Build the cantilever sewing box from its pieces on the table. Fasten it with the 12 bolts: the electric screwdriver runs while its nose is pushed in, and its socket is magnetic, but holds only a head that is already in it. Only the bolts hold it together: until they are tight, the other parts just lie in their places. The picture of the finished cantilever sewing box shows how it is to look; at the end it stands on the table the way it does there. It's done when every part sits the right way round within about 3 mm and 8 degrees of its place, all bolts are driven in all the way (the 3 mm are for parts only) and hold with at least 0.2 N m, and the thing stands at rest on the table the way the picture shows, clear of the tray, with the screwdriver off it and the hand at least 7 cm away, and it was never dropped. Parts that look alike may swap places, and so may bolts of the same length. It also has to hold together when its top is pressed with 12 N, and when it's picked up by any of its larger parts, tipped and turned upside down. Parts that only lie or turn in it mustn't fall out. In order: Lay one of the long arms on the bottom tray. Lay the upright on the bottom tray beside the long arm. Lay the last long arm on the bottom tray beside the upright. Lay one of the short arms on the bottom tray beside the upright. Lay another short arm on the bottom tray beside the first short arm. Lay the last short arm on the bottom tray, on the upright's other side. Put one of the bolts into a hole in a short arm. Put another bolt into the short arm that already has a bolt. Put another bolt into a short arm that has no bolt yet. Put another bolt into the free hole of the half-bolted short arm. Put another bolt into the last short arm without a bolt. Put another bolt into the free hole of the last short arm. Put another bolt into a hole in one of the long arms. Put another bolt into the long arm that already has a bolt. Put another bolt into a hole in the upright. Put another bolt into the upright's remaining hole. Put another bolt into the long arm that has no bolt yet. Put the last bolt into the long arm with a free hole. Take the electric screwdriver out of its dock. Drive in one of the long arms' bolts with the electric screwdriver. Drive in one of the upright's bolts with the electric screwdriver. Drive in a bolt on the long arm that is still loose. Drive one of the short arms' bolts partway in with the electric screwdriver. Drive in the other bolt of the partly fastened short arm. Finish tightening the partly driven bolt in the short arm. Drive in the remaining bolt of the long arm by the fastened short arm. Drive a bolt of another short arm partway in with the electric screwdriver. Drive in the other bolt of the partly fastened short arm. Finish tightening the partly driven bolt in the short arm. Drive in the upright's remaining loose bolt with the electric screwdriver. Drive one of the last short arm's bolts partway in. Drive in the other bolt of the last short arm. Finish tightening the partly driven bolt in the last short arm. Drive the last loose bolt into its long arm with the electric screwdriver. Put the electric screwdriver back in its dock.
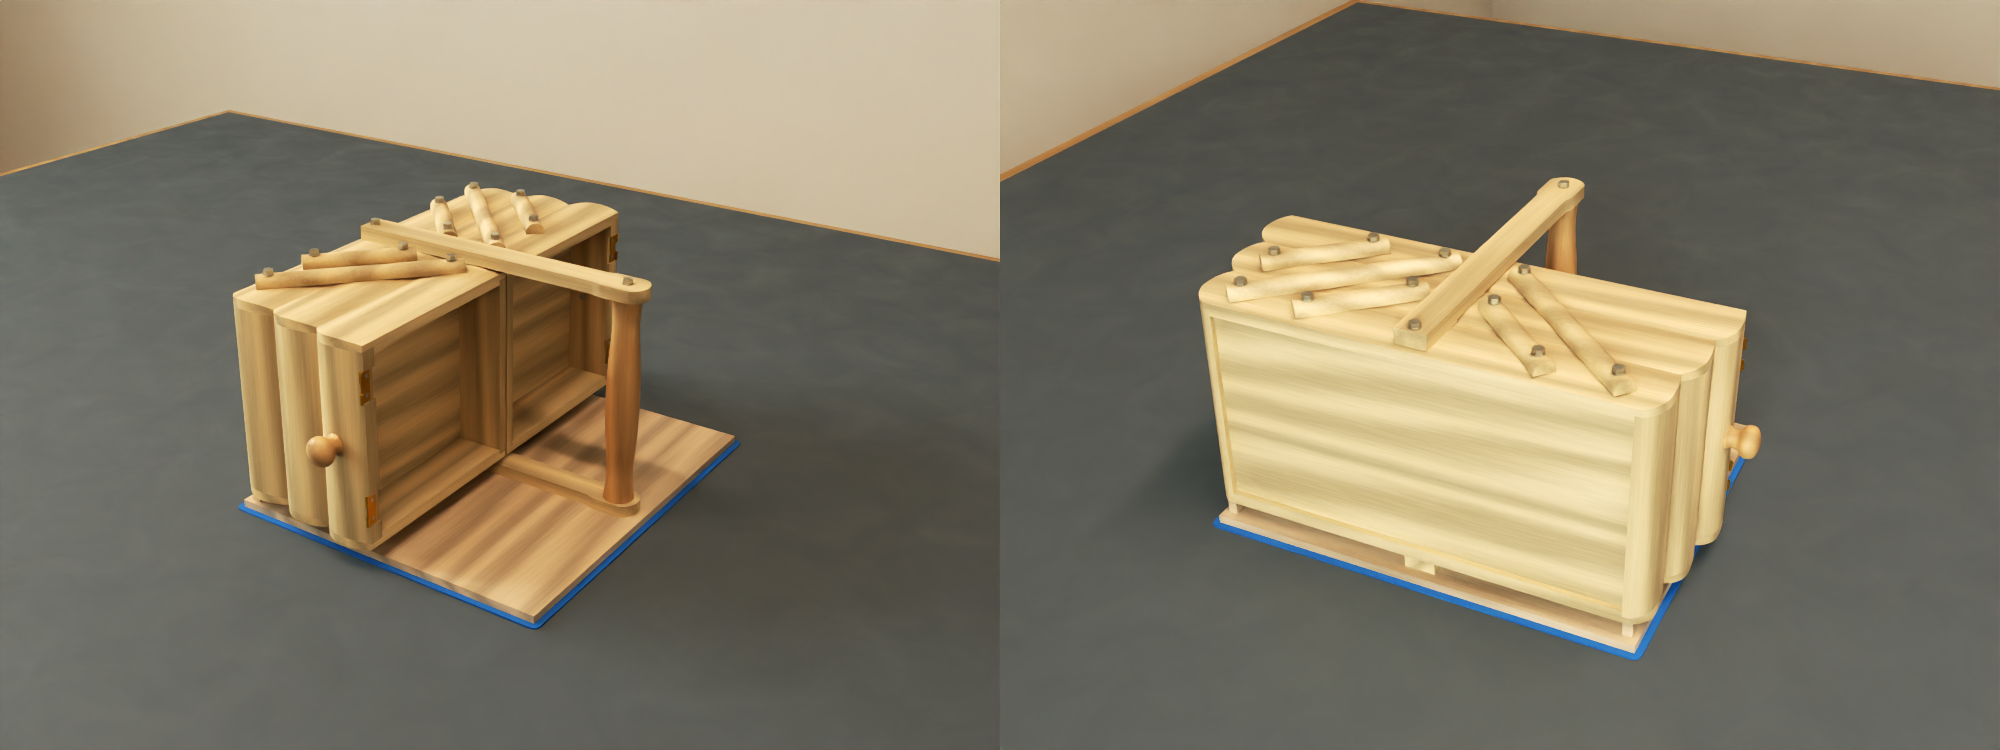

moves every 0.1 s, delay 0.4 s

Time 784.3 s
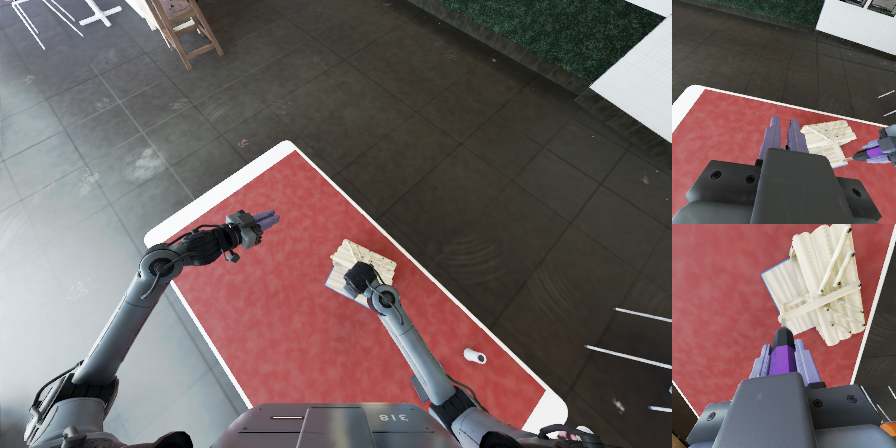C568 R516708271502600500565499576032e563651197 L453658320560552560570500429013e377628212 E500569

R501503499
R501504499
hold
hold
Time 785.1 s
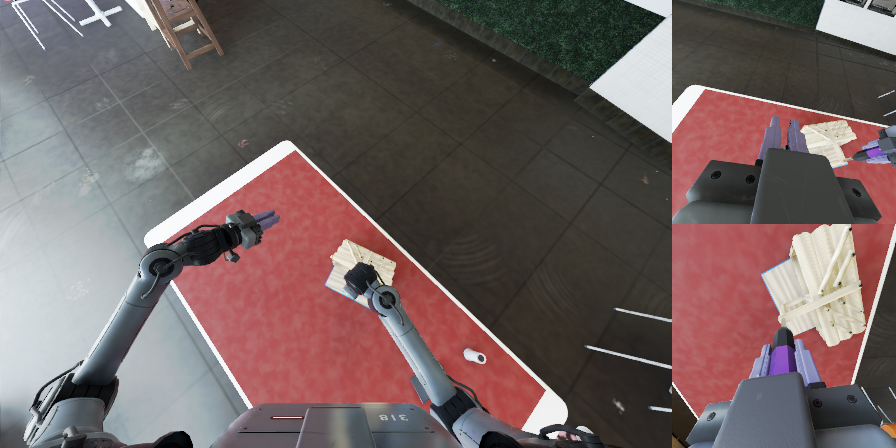C568 R516709270501600501565499576032e564651196 L453658320560552560570500429013e377628212 E500569

hold
hold
R501504499
hold
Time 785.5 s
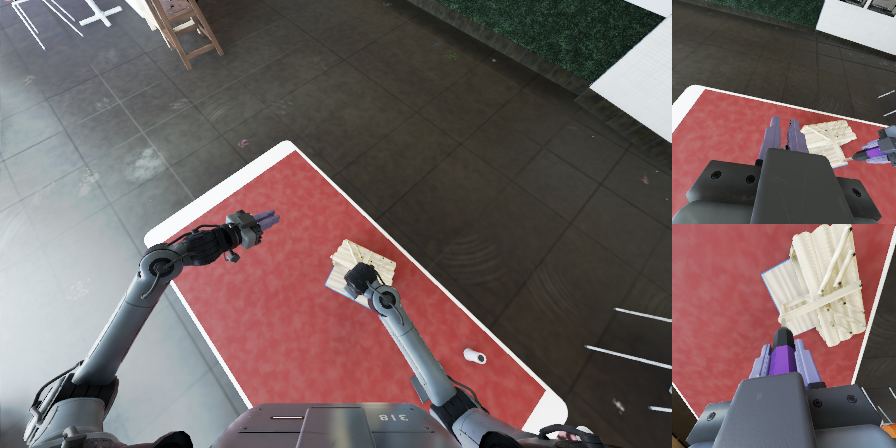C568 R516709270501600501565499576032e564651196 L453658320560552560570500429013e377628212 E500569

hold
hold
hold
R501504499
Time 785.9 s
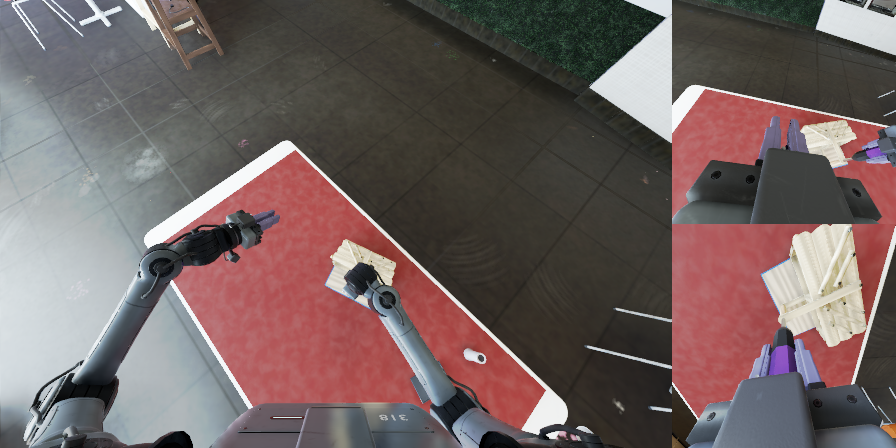C568 R516709270501600501565499576032e564651196 L453658320560552560570500429013e377628212 E500569

hold
hold
hold
hold
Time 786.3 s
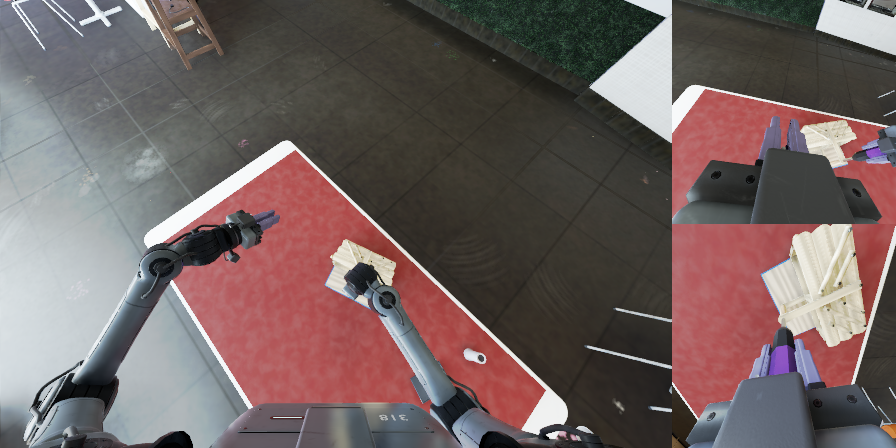C569 R517710268501600501564499577032e567652194 L454659317559552561572500430013e380629207 E500569

R501504499
hold
hold
hold
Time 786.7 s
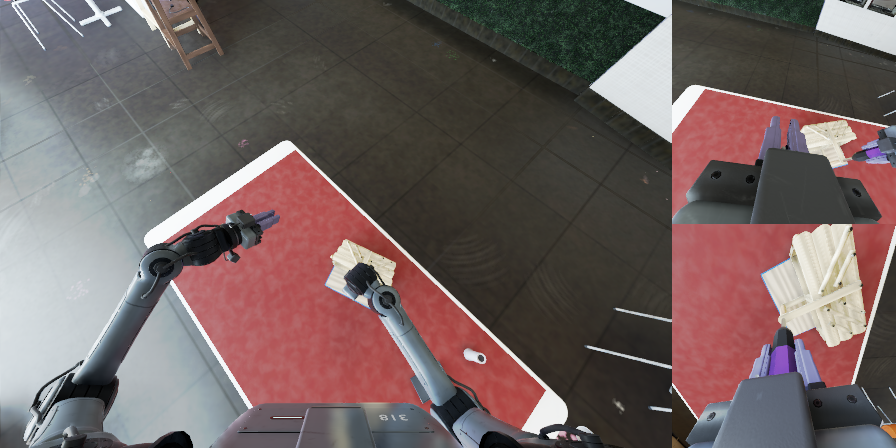C568 R516709270501600501565499576032e564651196 L453658320560552560570500429013e377628212 E500569

hold
hold
hold
hold
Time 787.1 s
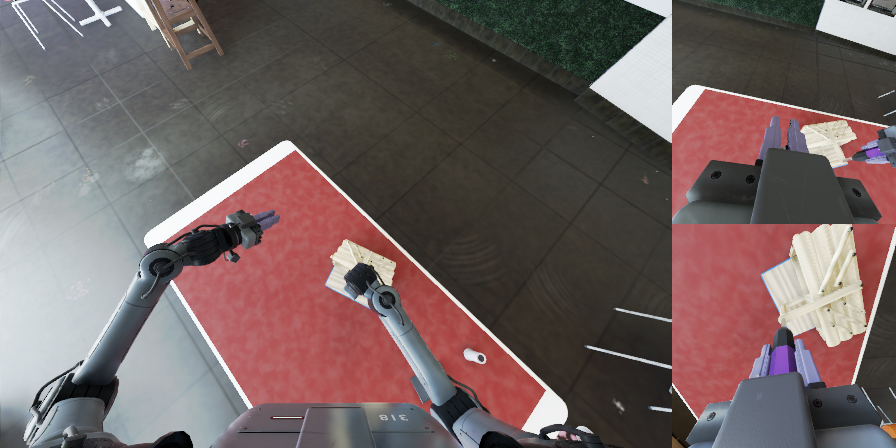C568 R516710270501600501565499576032e564651196 L453658320560552560570500429013e377628212 E500569

hold
hold
hold
hold
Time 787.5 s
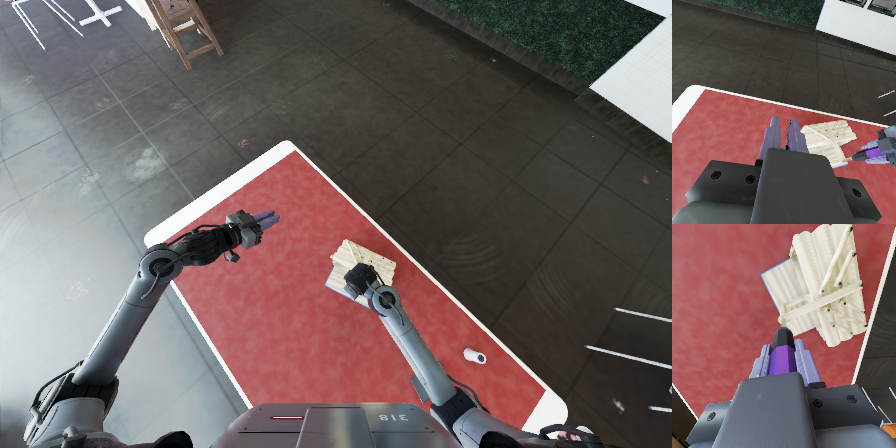C569 R517710268501600501564499577032e567652194 L454659317559552561572500430013e380629207 E500569

hold
hold
hold
hold
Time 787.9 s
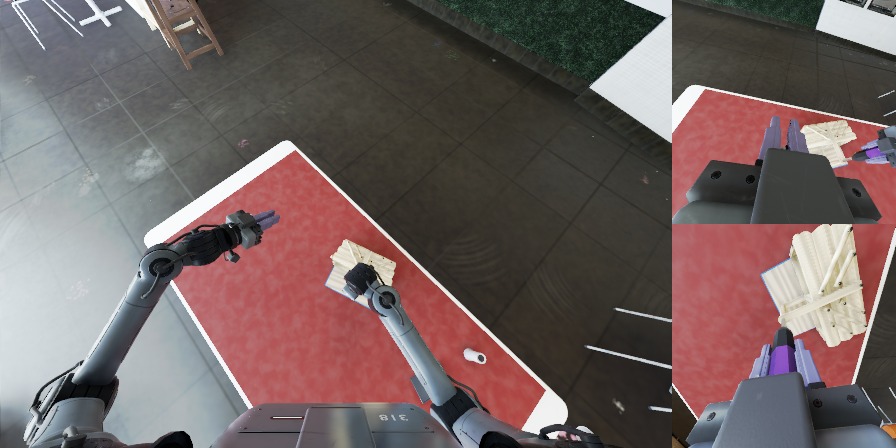C569 R517710268501600501564499577032e567652194 L454659317559552561572500430013e380629207 E500569

hold
hold
hold
R501504499
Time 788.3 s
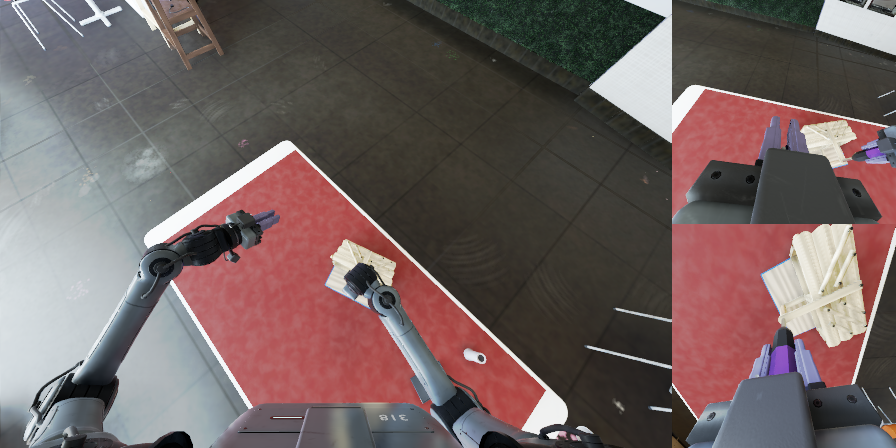C569 R517711268501600501564499577032e567652194 L454659317559552561572500430013e380629207 E500569

hold
hold
R501504499
hold
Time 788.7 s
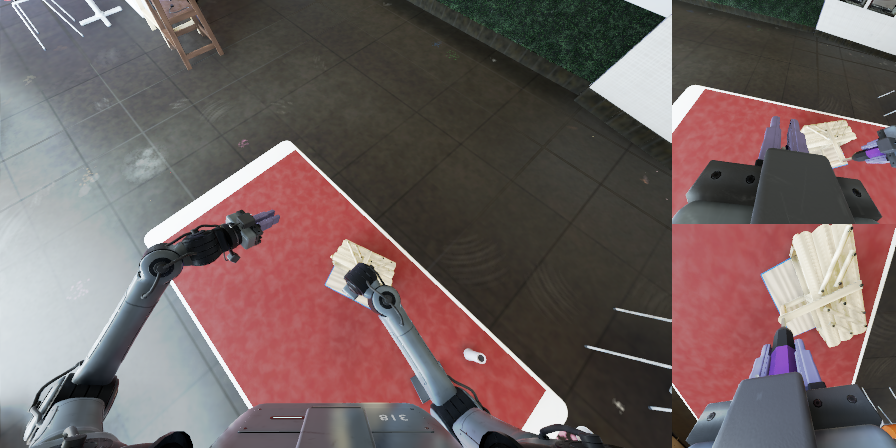C569 R517711268501600501564499577032e567652194 L454659317559552561572500430013e380629207 E500569

hold
R501504499
hold
hold
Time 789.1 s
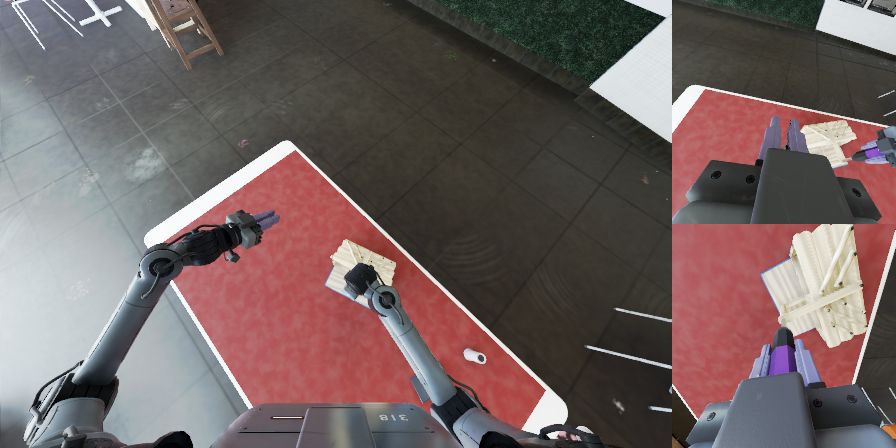C568 R516710270501600501565499576032e564651196 L453658320560552560570500429013e377628212 E500569

R501504499
hold
R501505499
hold
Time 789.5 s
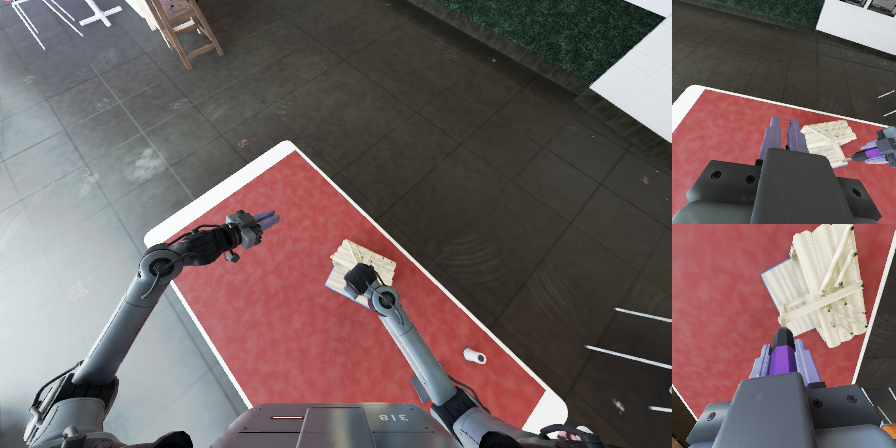C568 R516710270501600501565499576032e564651196 L453658320560552560570500429013e377628212 E500569

R501504499
hold
hold
hold
